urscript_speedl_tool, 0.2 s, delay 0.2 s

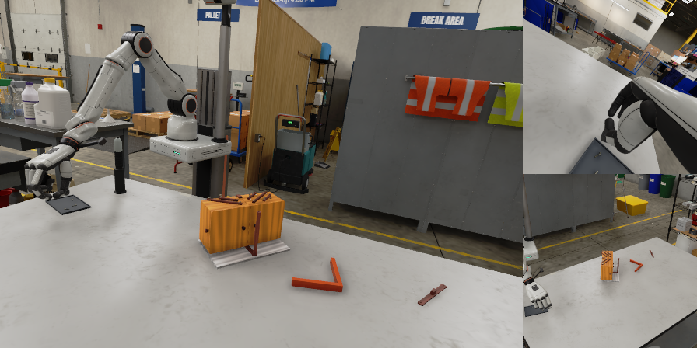R -657 440 915, 9 96 -27, -34 -23 -91, 0, tips 24 53 154, 26 81 156, 9 62 106, -14 57 94, -30 55 85. Base. Camera 503, 3 30 95, 100 -10 0

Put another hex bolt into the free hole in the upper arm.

speedl(in_tool([-0.008, -0.039, 0.025, 0.29, 0.18, -0.59]), a=5)
rq_move(255)
set_thumb([0.000, 0.000, 0.000])
set_index([0.000, 0.000, 0.000])
set_middle([0.000, 0.000, 0.000])
set_ring([0.000, 0.000, 0.000])
set_little([0.000, 0.000, 0.000])
set_base([0.000, 0.000, 0.00])
